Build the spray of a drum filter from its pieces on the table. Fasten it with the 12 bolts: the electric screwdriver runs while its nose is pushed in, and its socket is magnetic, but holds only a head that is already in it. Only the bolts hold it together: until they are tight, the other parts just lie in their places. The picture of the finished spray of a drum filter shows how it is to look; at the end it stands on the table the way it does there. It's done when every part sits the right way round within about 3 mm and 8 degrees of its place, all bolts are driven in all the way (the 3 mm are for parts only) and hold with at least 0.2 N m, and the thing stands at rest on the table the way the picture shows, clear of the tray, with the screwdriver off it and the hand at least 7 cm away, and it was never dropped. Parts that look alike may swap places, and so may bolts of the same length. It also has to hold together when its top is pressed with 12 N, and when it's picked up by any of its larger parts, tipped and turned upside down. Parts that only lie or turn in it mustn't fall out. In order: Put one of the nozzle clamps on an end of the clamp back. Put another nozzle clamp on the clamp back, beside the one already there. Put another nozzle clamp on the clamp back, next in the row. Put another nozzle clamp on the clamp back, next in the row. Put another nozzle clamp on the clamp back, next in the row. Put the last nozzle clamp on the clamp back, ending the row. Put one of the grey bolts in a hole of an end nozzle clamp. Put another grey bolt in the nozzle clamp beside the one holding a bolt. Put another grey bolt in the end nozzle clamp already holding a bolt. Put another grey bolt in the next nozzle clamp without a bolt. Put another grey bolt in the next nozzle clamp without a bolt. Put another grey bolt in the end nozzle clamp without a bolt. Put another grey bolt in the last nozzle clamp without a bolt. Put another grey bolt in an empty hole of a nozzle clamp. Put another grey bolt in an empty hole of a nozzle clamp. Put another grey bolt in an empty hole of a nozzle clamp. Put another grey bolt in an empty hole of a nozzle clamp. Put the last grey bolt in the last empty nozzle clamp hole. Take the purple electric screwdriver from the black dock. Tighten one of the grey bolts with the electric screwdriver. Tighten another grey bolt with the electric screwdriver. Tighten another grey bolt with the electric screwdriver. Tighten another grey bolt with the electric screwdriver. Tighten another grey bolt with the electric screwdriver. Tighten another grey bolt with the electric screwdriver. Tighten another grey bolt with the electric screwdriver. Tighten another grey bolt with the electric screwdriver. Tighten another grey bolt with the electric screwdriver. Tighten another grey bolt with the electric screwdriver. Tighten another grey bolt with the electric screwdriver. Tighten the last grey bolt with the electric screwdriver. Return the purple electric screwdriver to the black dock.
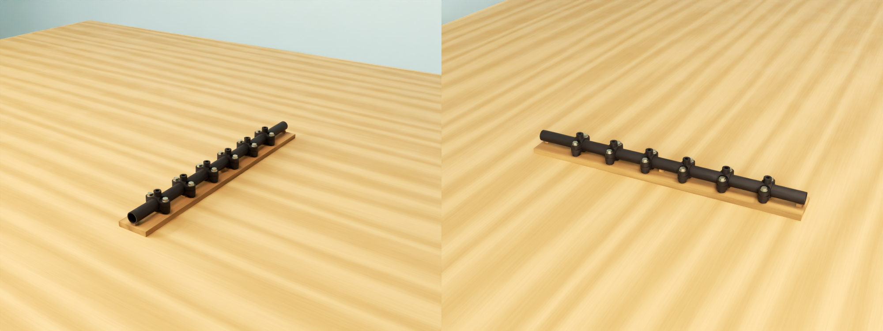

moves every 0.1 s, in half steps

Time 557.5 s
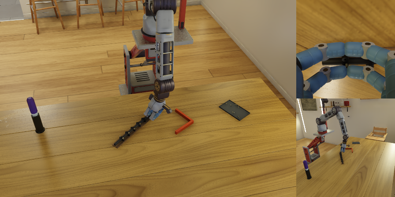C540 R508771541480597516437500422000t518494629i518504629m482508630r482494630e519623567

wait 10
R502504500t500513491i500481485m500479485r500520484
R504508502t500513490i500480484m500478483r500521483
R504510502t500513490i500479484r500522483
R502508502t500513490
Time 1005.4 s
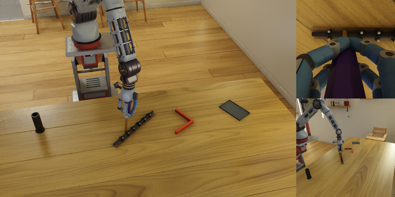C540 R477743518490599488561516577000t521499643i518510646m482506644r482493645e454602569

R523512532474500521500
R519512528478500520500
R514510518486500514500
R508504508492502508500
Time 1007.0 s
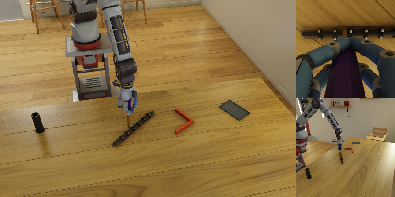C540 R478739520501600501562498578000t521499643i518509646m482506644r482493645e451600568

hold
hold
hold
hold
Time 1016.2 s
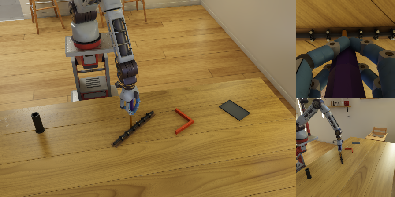C540 R480743523502600501562498578000t521499643i518509646m482505644r482494645e453602568

hold
hold
hold
hold
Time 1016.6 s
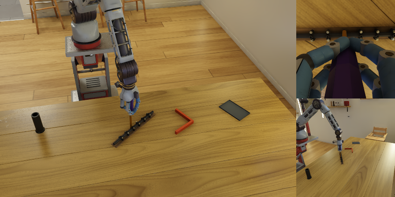C540 R480743523502600501562498578000t521499643i518509646m482505644r482494645e453602568

hold
hold
hold
hold
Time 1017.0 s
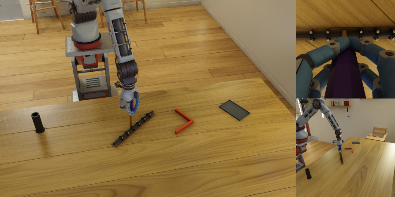C540 R480743523502600501562498578000t521499643i518509646m482505644r482494645e453602568

hold
hold
hold
hold
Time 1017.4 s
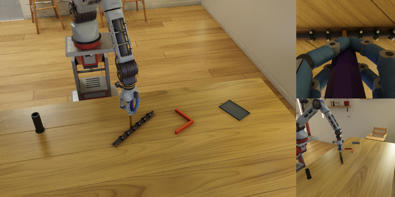C540 R480743523502600501562498578000t521499643i518509646m482505644r482494645e453602568

hold
hold
hold
hold
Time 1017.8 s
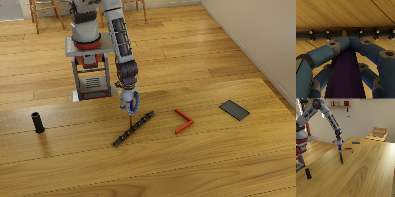C540 R480743523502600501562498578000t521499643i518509646m482505644r482494645e453602568

hold
hold
hold
hold
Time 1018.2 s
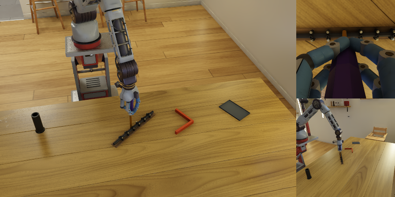C540 R480743523502600501562498578000t521499643i518509646m482505644r482494645e453602568

hold
hold
hold
hold
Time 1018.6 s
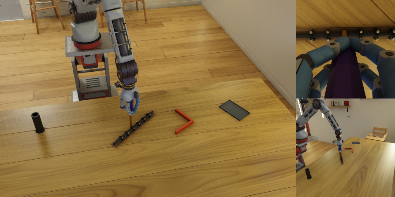C540 R480743523502600501562498578000t521499643i518509646m482505644r482494645e453602568

Rt497519488
hold
hold
hold
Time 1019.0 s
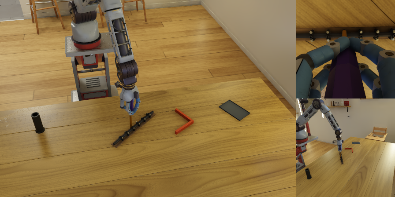C540 R480743523502600501562498578000t521499643i518509646m482505644r482494645e453602568

hold
hold
hold
hold
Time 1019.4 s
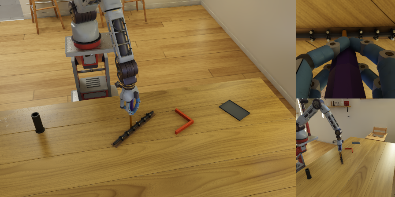C540 R480743523502600501562498578000t521499643i518509646m482505644r482494645e453602568

hold
hold
hold
hold
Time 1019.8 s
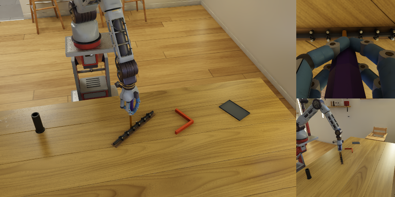C540 R480743523502600501562498578000t521499643i518509646m482505644r482494645e453602568

hold
hold
hold
hold
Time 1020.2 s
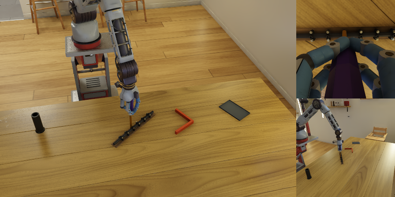C540 R480743523502600501562498578000t521499643i518509646m482505644r482494645e453602568

hold
hold
R500510502
R504504508496500504500
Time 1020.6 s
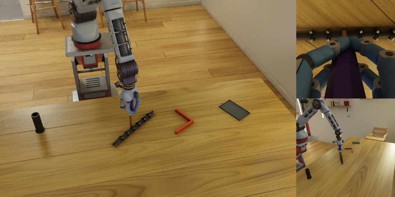C540 R480743523502600501562498578000t521499643i518509646m482505644r482494645e453602568

R510498514490500510500
R517500526482500516500
R523506532476500519500
R527510537474500521500
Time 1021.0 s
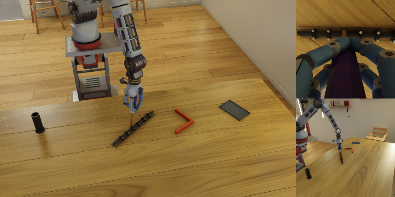C540 R484743527491599487562515577000t521499643i518509646m482505644r482494645e459600573

R527512533476502521500
R523512526480502520500m500471481
R518510520484500514500
R508506512
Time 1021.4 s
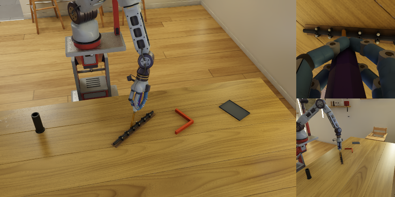C540 R487744532480594474559533573000t521499643i518509646m482505643r482494645e469601580

R502500504
R498494500
R496488498506500496500
R490482490512500492500
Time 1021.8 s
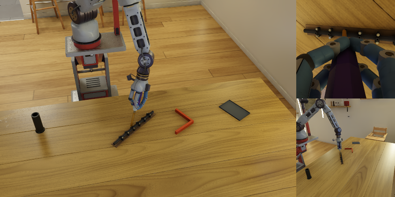C540 R487743532481595476560531574000t521499643i518509646m482505644r482494645e468600580

R486478484516500488500
R488482486518502484500
R492488492520502482500
R494494494520502480500
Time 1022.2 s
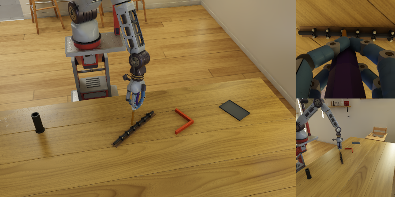C540 R485740530491599488563515577000t521499643i518509646m482505644r482494645e461598577

R494494494520500480500
R494496494522500480500
R496496496520500482500
R498498498
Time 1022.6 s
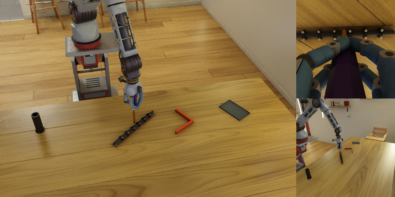C540 R485739529503600502564496577000t521499643i518509646m482505644r482494645e455598572

R500498500504500496500
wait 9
Rm501472481
hold
hold
hold
hold
hold
R502498502
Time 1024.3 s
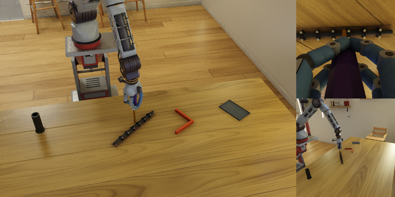C540 R485739529504600503564495577000t521499643i518509646m482505644r482494645e454598572

R504498506
R508498508
R510498508
R510498508i501463475
